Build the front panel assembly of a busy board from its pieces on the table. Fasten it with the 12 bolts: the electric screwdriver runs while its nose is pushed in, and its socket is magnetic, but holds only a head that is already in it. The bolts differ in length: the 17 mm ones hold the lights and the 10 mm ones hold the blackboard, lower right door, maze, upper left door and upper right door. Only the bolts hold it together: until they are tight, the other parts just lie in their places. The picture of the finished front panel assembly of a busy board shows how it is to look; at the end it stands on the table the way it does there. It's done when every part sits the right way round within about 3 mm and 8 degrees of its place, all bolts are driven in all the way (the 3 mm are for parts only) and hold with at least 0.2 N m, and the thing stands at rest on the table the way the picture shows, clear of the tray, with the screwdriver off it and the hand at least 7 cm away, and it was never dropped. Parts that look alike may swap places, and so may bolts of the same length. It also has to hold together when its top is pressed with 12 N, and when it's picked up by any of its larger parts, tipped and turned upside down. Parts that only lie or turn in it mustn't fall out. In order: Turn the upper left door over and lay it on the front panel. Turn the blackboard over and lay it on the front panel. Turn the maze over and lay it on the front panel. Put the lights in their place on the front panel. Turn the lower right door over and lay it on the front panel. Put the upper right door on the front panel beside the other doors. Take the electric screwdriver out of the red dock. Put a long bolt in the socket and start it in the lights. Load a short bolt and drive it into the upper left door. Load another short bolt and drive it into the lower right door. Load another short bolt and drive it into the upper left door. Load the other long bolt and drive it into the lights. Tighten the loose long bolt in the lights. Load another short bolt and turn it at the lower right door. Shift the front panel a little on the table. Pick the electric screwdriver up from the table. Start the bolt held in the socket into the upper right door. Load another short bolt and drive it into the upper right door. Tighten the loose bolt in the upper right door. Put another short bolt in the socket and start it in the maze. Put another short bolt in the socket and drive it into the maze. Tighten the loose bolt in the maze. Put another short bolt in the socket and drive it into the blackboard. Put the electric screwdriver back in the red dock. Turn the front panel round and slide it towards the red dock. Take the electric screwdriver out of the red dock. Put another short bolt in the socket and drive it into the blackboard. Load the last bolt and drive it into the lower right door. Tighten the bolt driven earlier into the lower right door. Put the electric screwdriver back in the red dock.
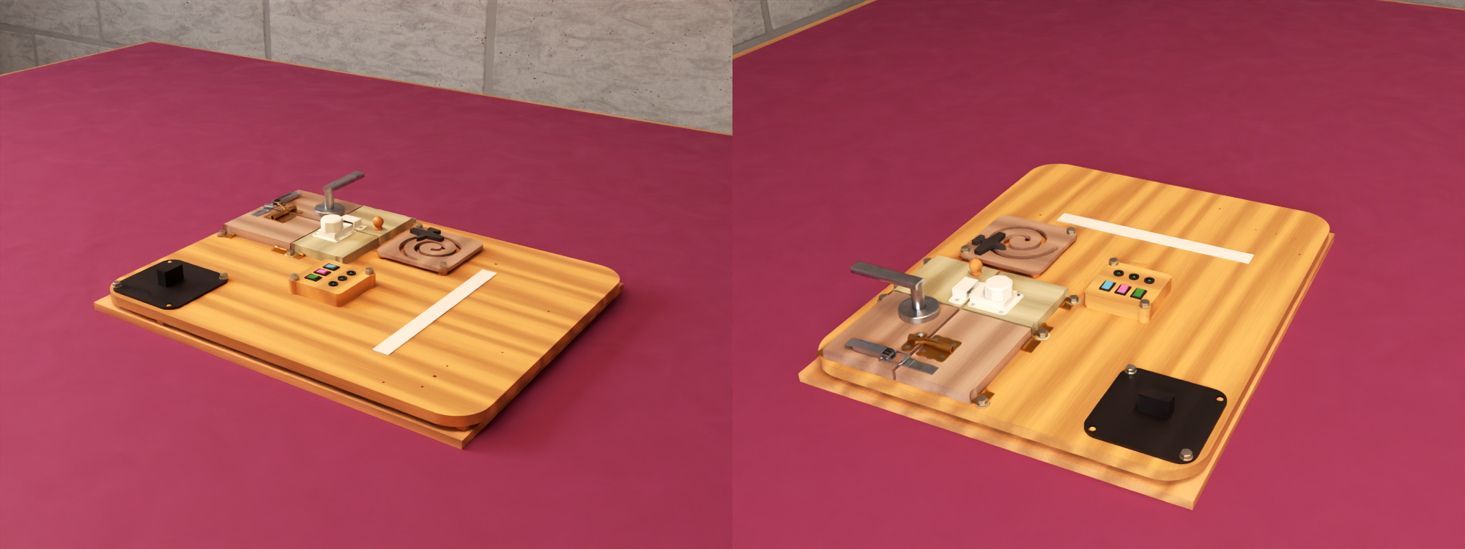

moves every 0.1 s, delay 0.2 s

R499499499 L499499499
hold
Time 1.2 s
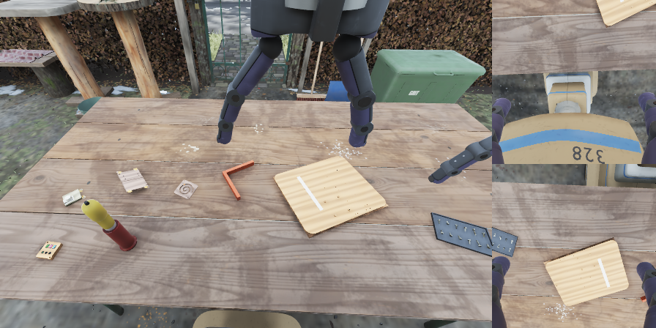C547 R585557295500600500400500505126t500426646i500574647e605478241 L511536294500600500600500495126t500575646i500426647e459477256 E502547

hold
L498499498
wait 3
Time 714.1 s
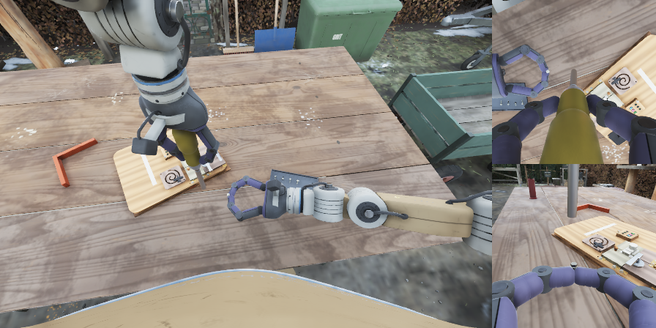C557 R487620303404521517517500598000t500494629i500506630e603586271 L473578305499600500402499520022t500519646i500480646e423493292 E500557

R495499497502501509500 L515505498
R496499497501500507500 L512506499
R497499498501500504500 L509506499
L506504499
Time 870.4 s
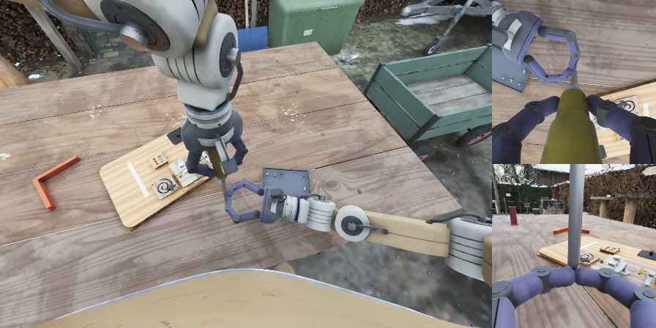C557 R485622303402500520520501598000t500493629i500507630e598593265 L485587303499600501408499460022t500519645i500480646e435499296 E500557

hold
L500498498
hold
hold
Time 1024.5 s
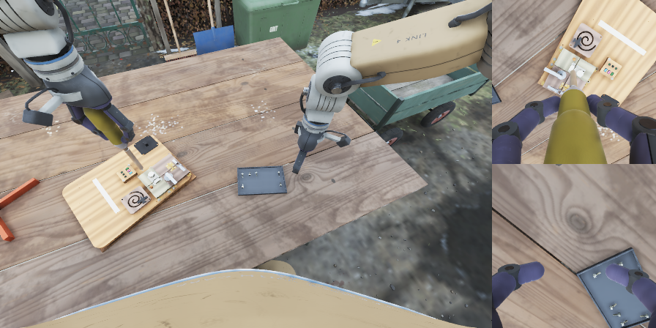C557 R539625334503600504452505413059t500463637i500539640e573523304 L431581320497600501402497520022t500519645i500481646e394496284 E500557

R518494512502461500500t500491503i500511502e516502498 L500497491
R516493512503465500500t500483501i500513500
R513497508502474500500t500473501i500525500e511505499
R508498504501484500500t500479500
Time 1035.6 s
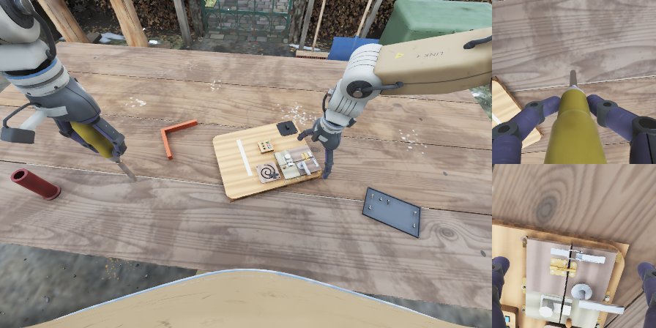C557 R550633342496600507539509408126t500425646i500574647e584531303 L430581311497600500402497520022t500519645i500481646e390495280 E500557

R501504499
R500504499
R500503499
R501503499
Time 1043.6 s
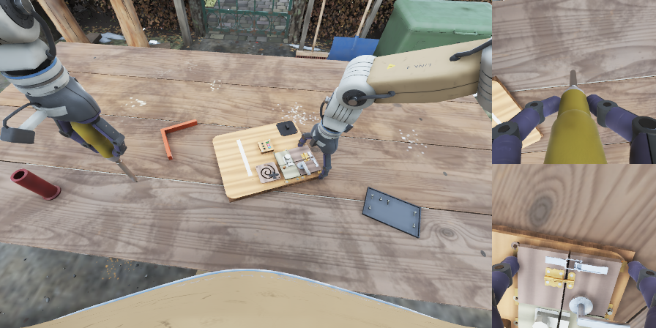C557 R550638342496600508539509408110t500436647i500563648e583535303 L430581311497600500402497520022t500519645i500481646e389495280 E500557

Rt500513501i500477502
Rt500515501i500475501
hold
hold
hold
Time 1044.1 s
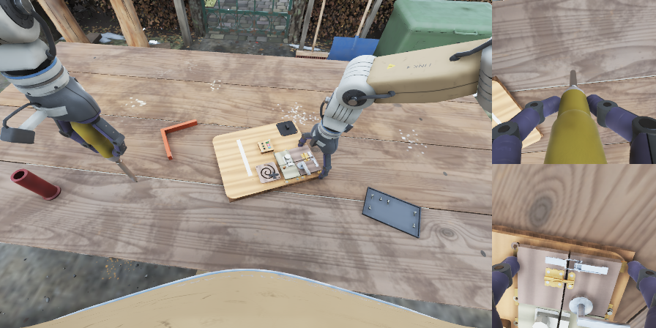C557 R551638342496600507539508408109t500437647i500562648e583535303 L430581311497600500402497520022t500519645i500481646e389495280 E500557

Ri500475502
hold
hold
hold
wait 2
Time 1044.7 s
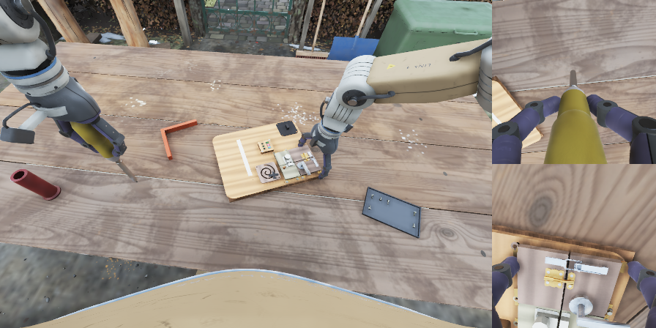C557 R550638342496600507539508408109t500437647i500562648e583535303 L430581311497600500402497520022t500519645i500481646e389495280 E500557

hold
hold
hold
hold
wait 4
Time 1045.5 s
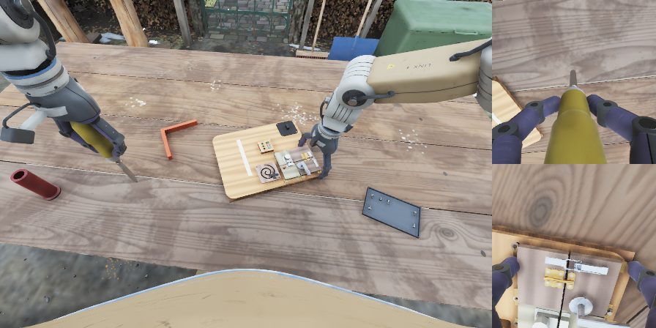C557 R550638342496600507539508408109t500437647i500562648e583535303 L430581311497600500402497520022t500519645i500481646e389495280 E500557

hold
hold
hold
hold
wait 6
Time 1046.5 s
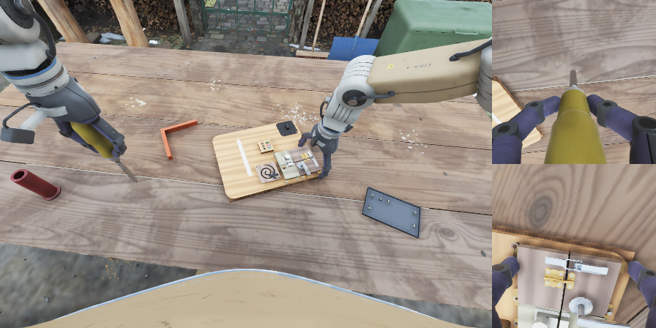C557 R550638342496600507539508408109t500437647i500562648e583535303 L430581311497600500402497520022t500519645i500481646e389495280 E500557

hold
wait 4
Rt500522502i500465501
Rt500524501i500462500
Rt500525501i500460499
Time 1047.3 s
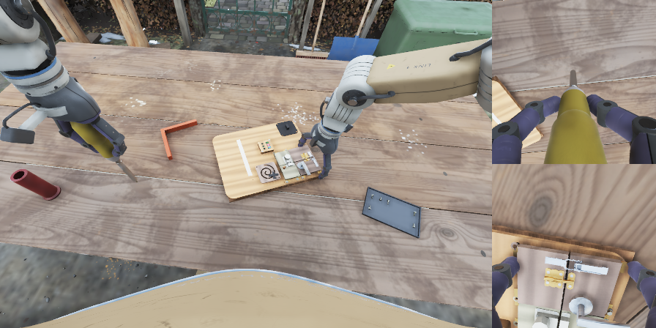C557 R550638342496600507539508408109t500437647i500562648e583535303 L430581311497600500402497520022t500519645i500481646e389495280 E500557

Rt500523500 Lt500471484i500541474
Rt500523500i500465498 Li500542473
Rt500520497i500473493 Li500544472
Rt500517497i500482494 Li500547470
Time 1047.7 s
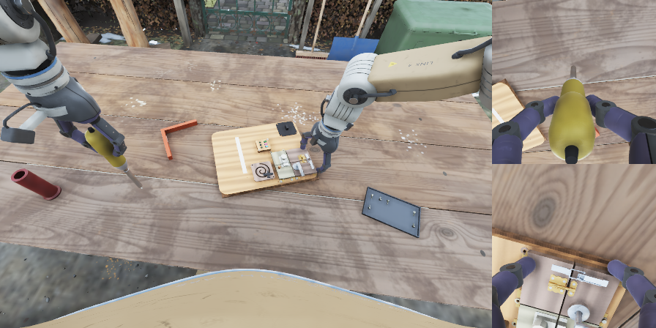C557 R551636344496599509540510409063t500456647i500536648e583534304 L430581311497600500402497520023t500519645i500479647e389495281 E500557

Rt500515497 Li500546471
Rt500514497i500489495
R500498500500500500500t500509496i500492495 L501499499t500482491i500525484
hold
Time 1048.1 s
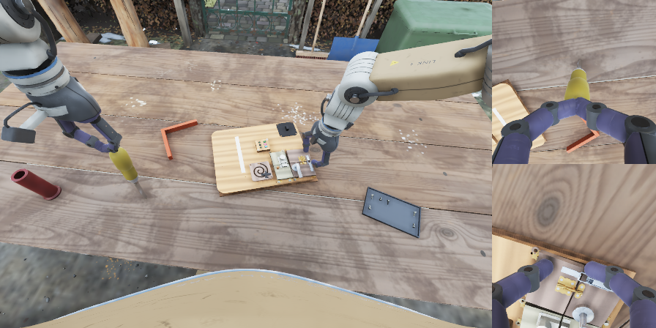C557 R550636343495599509540511409031t500471644i500518643e583534303 L430581311497600500402497520000t500506640i500499639e390495281 E500557

Rt500508495i500488488 Li500526484
Rt500513487i500484476 Lt500480489i500527482
Rt500514481i500486479 Lt500479488i500528481
R501499498t500509486i500496491 L500499498i500528480
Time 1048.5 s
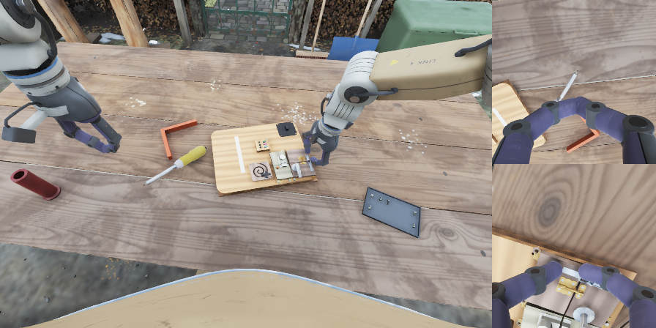C557 R550636343495599510540511409010t500482638i500508635e583533303 L430581311497600500402497520000t500506642i500499640e390495281 E500557

Rt500504492i500501501 Lt500478487i500529480
Rt500503496i500502504
Rt500514495i500491501
Rt500513498i500489499 Li500530478
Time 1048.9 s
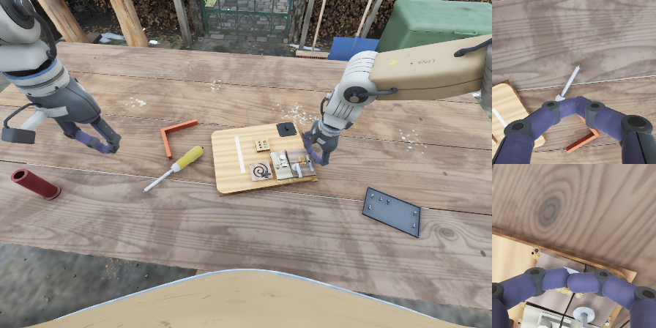C557 R550636343495599509540510409000t500489626i500503621e583533303 L430581311497600500402497520000t500506643i500499641e389495281 E500557

Ri500488496 Lt500477486
Rt500510495i500486492
Rt500510493i500485490
Ri500484490
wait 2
Rt500511494
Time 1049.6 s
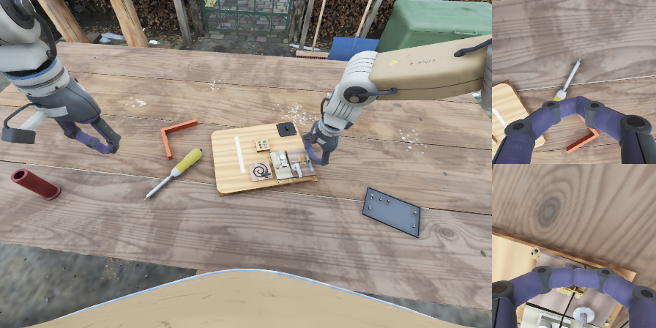C557 R550636343495599509540510409000t500494628i500505628e583533303 L430581311497600500402497520000t500506643i500499641e389495281 E500557

hold
Rt500511493
Ri500483489
hold
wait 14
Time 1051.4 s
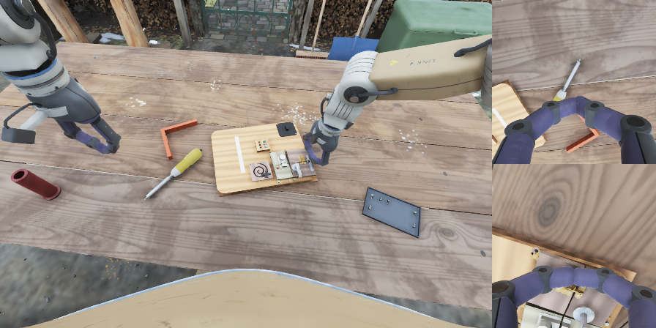C557 R550636343495599509540510409000t500494629i500505629e583533303 L430581311497600500402497520000t500506643i500499641e389495281 E500557

hold
hold
hold
hold
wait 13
